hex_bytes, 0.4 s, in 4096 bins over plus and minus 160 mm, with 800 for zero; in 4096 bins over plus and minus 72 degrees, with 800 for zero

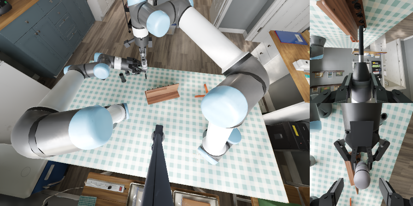R -68 464 526, 0 100 -1, -7 1 100, 71. L -80 551 527, 94 34 7, -8 0 100, 35. Camera 842, 0 91 42, 100 0 0

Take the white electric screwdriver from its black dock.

7FC8139CC7F780A8002C1800800800800800800B32
